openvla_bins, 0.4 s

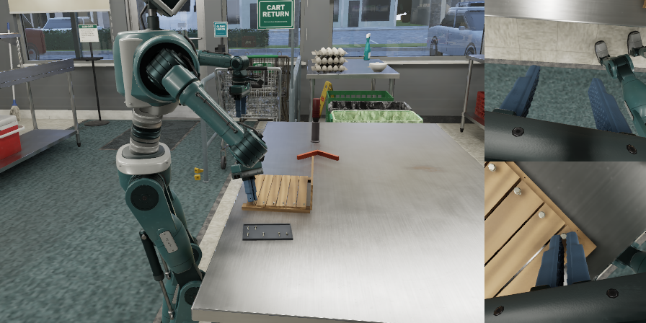R 34 123 1508, 18 98 1, -66 12 -74, 6. L -5 -207 1890, 2 95 31, -31 30 -90, 56. Base. Camera 631, -2 -95 -32

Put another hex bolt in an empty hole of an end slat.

127 129 129 120 132 119 1 128 128 128 128 128 128 130 128 128 128
